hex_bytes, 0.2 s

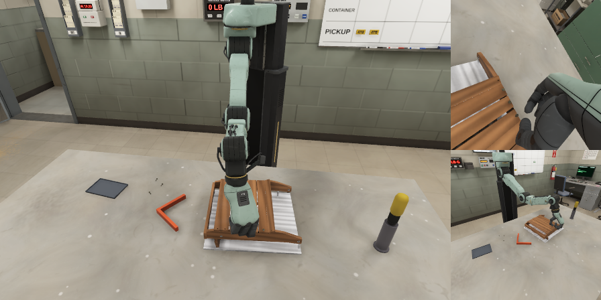R 39 660 616, -17 94 28, 32 33 -89, 4, tips 22 40 129, 24 73 131, 8 52 89, -13 49 80. Base. Camera 768, -1 53 85, 100 1 0

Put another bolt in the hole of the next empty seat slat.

7A67EA7CD800800800F74800800800800800800800800800800800800800800800
